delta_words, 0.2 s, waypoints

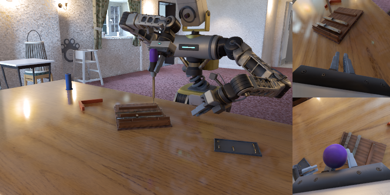R 31 156 1036, -38 86 -34, -66 0 75, 29. L 197 310 926, -61 63 48, 77 33 55, 14. Base. Camera 1151, 0 26 97, 100 0 0

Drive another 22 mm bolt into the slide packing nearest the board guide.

R left 42 down 10 near 11 tipaway 0 close 29 L right 23 down 10 near 43 tipnear 13 cw 7 tipright 6 close 3
